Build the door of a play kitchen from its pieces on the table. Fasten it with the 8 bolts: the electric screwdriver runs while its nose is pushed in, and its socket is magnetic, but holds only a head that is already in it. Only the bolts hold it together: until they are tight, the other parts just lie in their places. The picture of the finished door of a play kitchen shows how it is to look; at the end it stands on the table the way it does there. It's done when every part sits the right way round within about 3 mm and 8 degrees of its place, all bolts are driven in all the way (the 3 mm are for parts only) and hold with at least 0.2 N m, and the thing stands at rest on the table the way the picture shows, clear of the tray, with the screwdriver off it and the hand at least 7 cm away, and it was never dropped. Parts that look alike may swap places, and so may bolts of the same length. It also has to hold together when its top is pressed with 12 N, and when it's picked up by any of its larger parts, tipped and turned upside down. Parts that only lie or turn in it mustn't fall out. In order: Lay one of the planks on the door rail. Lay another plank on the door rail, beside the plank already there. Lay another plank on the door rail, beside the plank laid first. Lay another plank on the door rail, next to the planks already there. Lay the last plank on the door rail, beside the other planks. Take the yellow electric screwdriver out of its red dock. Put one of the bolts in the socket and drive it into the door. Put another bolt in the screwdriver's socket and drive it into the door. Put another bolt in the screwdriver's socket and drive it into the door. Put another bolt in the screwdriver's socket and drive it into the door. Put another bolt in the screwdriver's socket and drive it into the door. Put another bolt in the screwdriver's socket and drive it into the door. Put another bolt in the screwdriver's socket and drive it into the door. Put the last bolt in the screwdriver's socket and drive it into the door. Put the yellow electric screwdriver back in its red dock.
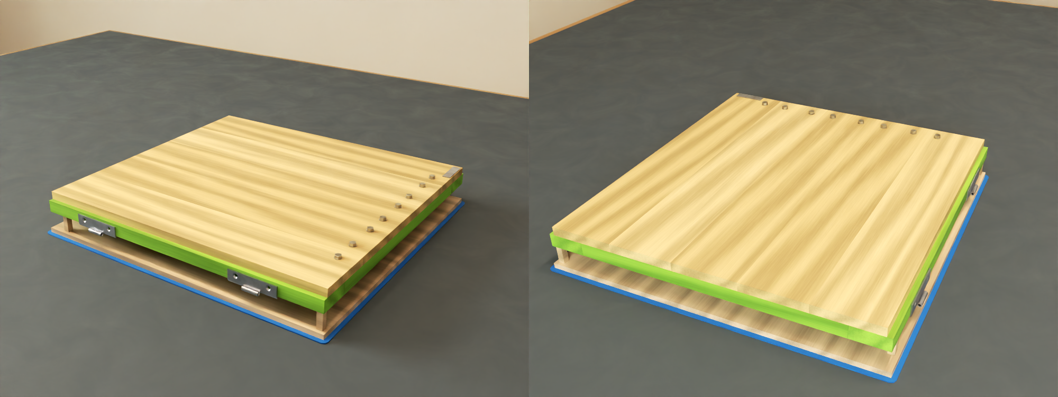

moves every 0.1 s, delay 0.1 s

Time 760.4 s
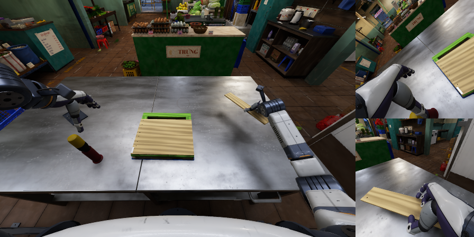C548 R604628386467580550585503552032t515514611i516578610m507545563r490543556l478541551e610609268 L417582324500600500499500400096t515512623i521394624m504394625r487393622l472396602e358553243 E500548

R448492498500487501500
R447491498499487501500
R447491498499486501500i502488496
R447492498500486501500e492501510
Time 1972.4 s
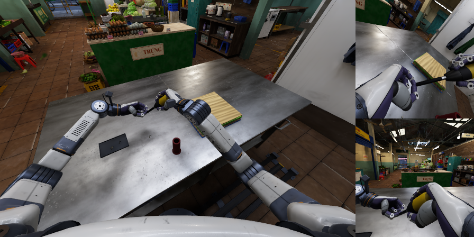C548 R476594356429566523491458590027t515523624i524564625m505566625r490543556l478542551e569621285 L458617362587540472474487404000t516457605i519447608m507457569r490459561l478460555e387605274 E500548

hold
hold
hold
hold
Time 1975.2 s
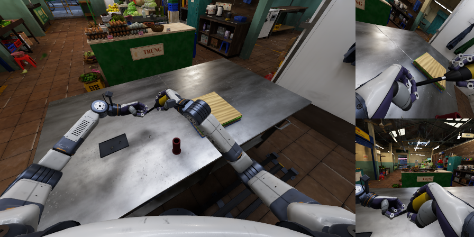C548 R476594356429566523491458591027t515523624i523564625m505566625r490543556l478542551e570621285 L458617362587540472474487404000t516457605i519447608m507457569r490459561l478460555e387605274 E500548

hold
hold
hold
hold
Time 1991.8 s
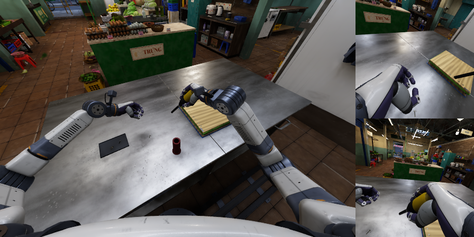C548 R508589355446581521490469594027t516523624i523565625m506566625r490543556l478542551e589612287 L452617360574567493503487401003t517466606i518440608m506456574r490459566l479461560e376594268 E500548

R552494496495504488500e535476496 L500489493501489514500
R552495492494504488500 L502490493501489515500
R550495488494504488500 L505491493501489515500
R548496484495504489500 L509494493500490515500
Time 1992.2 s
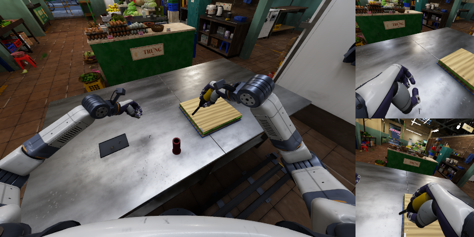C548 R531587353462591517491478597027t516523624i523565625m506566625r490543556l478542551e604602285 L452614358559581505521491403003t517466606i518440608m506456574r490459566l479461560e374590269 E500548

R547496480494504489500t502530490 L512496494499490514500
R546496476494503489500i499488496 L516498494498489514500
R546494474494503490500 L520500493497489515500
R545496473494503491500 L524503493497489515500
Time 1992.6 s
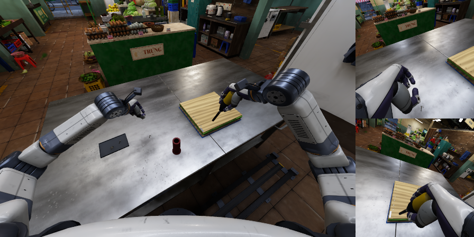C548 R553586342479597511494487599027t516523624i524565625m506566625r490543556l478542551e620592274 L458613355537592512539496408003t517466606i518440608m506456574r490459566l479461560e383593281 E500548

R544498472494503490500 L528505493496489515500
R544498472494503490500 L530506492495490514500
R543497471494504490500 L532505492494490514500e548501537
R537497475495503492500 L532506492495490514500e548495535
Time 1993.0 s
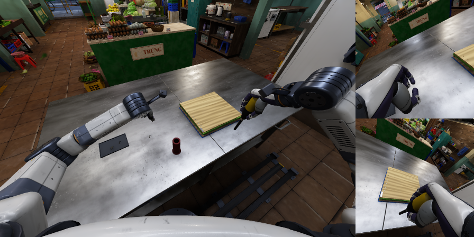C548 R573585330493600504498496600027t515523624i524565625m506566625r490543556l478542551e631582260 L469615352516598510553500415003t517466606i518440608m506456574r490459566l479461560e401595296 E500548

R527498481496502494500 L531507493495491513500e537469538
R518498488497501496500 L528507494495492511500e528445539
R508499494499501498500 L520505496496492510500e525442533
L514503496497494507500e523458522
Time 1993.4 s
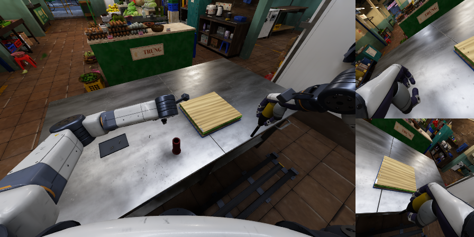C548 R581585324499600500500500600027t515523624i524565625m506566625r490543556l478542551e636576251 L479618350498600506563506423003t517466606i518440608m506456574r490459566l479461560e415578311 E500548

L507501497498497504500
hold
hold
hold
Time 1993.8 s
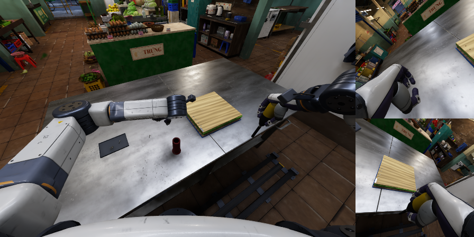C548 R581585324499600500500500600027t515523624i524565625m506566625r490543556l478542551e636576251 L481618349494600504565507425003t517466606i518440608m506456574r490459566l479461560e418573314 E500548

hold
hold
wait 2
B501500501
L500500500 B502497508
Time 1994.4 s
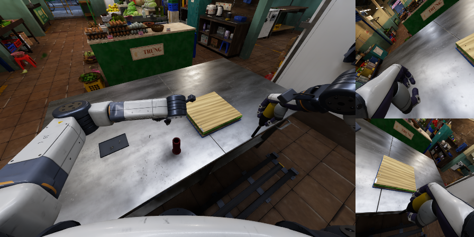C548 R581585325499600500500500600027t515523624i524565625m506566625r490543556l478542551e636576251 L481618349495600504565507424003t517466606i518440608m506456574r490459566l479461560e418573314 E500548

B504491519
R501499500 B508485533
B511480545
B512475555
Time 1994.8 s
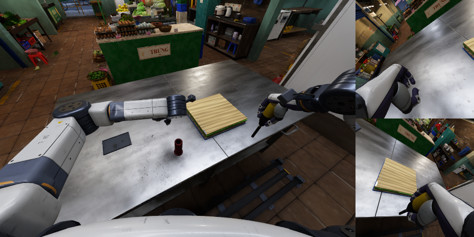C548 R581585325499600500500500600027t515523624i524565625m506566625r490543556l478542551e635576248 L481617349495600504565507424003t517466606i518440608m506456574r490459566l479461560e419573315 E500548

B513470564
B513466571
B512463575
B510462576
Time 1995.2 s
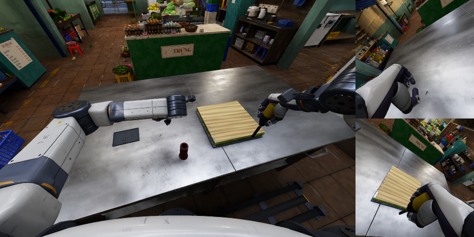C548 R581585324499600500500500600027t515524624i524565625m506566625r490543556l478542551e636576251 L481618349495600504565507424003t517466606i518440608m506456574r490459566l479461560e418573314 E500548

B508462575
B505464572
B503467566
B501471558
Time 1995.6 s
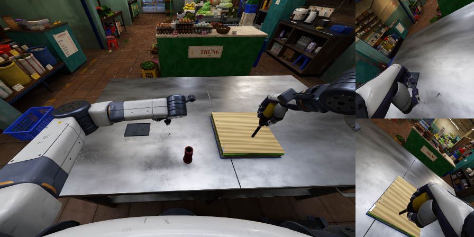C548 R581585324499600500500500600027t515524624i524565625m506566625r490543556l478542551e635576251 L481618349495600504565507424003t517466606i518440608m506456574r490459566l479461560e418573314 E500548

B499476548
B499482537
B500489524
B500495512
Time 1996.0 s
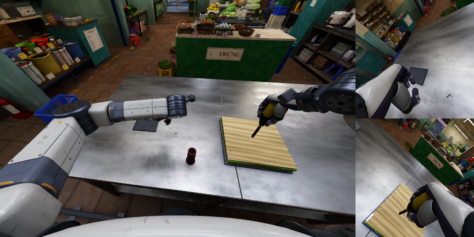C548 R581585325499600500500500600027t515524624i524565625m506566625r490543556l478542551e635576251 L481618349495600504565507424003t517466606i518440608m506456574r490459566l479461560e418573314 E500548

hold
hold
hold
L500500500
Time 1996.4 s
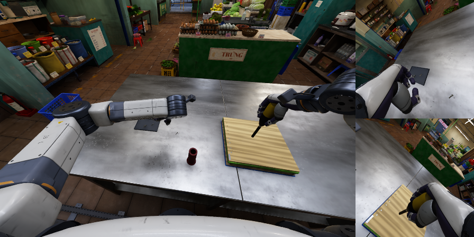C548 R581585325499600500500500600027t515524624i524565625m506566625r490543556l478542551e636576251 L481618349495600504565507424003t517466606i518440608m506456574r490459566l479461560e418573314 E500548

hold
hold
hold
hold
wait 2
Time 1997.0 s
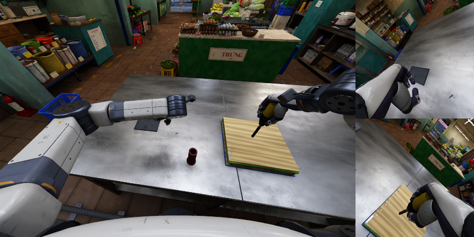C548 R581585324499600500500500600027t515524624i524565625m506566625r490543556l478542551e636576251 L481618349495600504565507424003t517466606i518440608m506456574r490459566l479461560e418573314 E500548

hold
hold
hold
hold
hold
hold
hold
hold
Rt502529491m500487495
hold
hold
Rt502530490
hold
hold
Rt502529490
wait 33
Rt503530490
hold
hold
hold
hold
hold
hold
hold
hold
hold
hold
hold
hold
hold
hold
hold
hold
Rt502529490
hold
hold
L504505500500499500500e504499502
L512517499500497500500e513496505
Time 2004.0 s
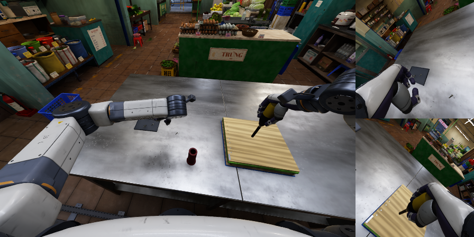C548 R581585324499600500500500600027t516524624i524565625m506566625r490543556l478542551e636576251 L481618349495600504565507424003t517466606i518440608m506456574r490459566l479461560e418573314 E500548

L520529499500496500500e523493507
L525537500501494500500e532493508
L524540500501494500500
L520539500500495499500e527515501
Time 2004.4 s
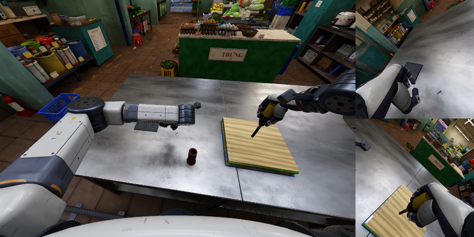C548 R581585324499600500500500600027t516524624i524565625m506566625r490543556l478542551e635576251 L491633349494600504571507430003t517466606i518440608m506456574r490459566l479461560e430573317 E500548

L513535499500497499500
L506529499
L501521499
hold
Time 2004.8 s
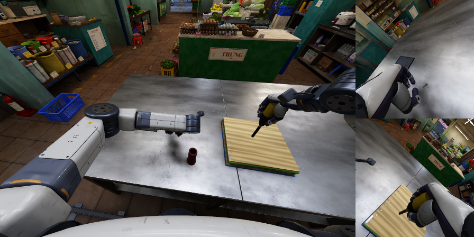C548 R581585324499600500500500600027t516524624i524565625m506566625r490543556l478542551e636576251 L494645349495600504573507432003t517466606i518440608m506456574r490459566l479461560e436579316 E500548

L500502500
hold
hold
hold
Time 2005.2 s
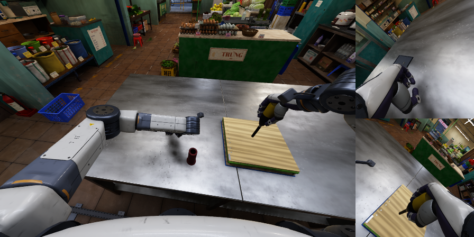C548 R581585324499600500500500600027t516524624i524565625m506566625r490543556l478542551e636576251 L494646349495600504573507432003t517466606i518440608m506456574r490459566l479461560e436579315 E500548

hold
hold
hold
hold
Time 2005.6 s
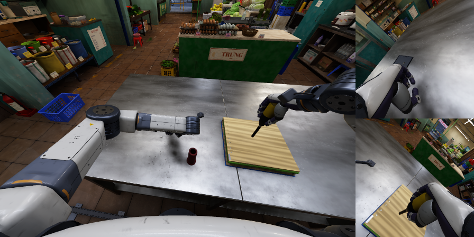C548 R581585324499600500500500600027t516524624i524565625m506566625r490543556l478542551e636576251 L494646349495600504573507432003t517466606i518440608m506456574r490459566l479461560e436579315 E500548

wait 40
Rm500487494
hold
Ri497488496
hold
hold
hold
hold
